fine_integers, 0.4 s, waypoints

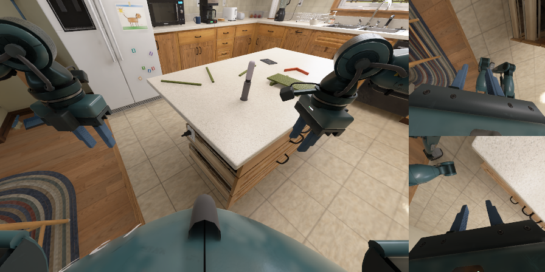R 370 -262 156, 1 0 -100, 100 -1 1, 40. L 344 264 179, -1 -1 -100, 1 -100 1, 40. Base. Head 0 45. Camera 110 0 434, 71 0 -71, 0 -100 0
37015,-26237,15629,22314,22066,85,4000,34403,26377,17884,31365,92,-84,3983,0,0,0,12,7839

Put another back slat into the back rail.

37048,-26205,15599,22314,22069,67,4000,34428,26420,17852,31360,95,-78,3983,2143,6672,-1193,-12,7839
